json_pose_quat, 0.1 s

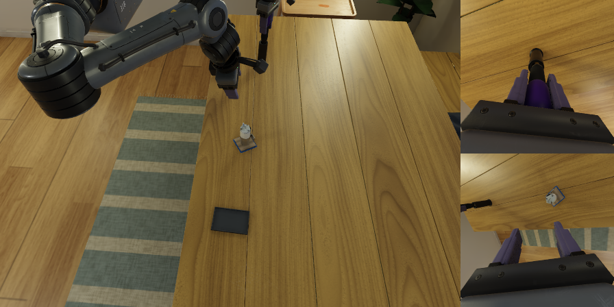R 440 -226 329, 10 40 -91, 4 -92 -40, 60. L 495 292 183, 0 -1 -100, -38 -92 0, 35. Base. Camera 533 -878 918, -9 57 -81, 99 16 0
{"right": {"position": [0.440, -0.226, 0.329], "rotation": [0.204, -0.977, -0.010, -0.054], "gripper": 0.060}, "left": {"position": [0.495, 0.292, 0.183], "rotation": [0.002, 0.981, -0.194, 0.000], "gripper": 0.035}, "base": [0.000, 0.000, 0.000]}

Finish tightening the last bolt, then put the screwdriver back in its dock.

{"right": {"position": [0.441, -0.226, 0.329]}, "left": {"position": [0.495, 0.293, 0.183], "gripper": 0.025}}
